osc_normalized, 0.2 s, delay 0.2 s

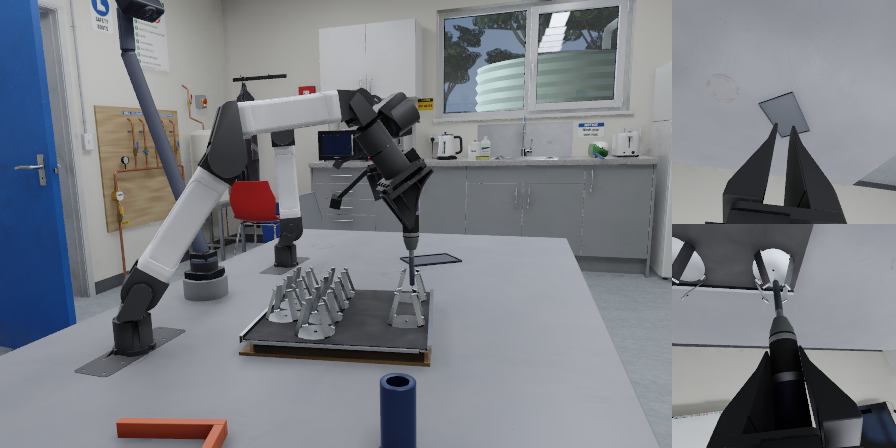R 467 11 183, 51 27 -82, -47 88 0, 33. L 298 415 186, 24 0 -97, 0 100 0, 15. Camera 672 -941 344, -34 93 -16, 94 34 -3

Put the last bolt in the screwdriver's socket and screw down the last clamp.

[0.000, 0.000, 0.000, 0.000, 0.000, 0.000, 0.39, 0.000, 0.000, 0.000, 0.000, 0.000, 0.000, 0.59]
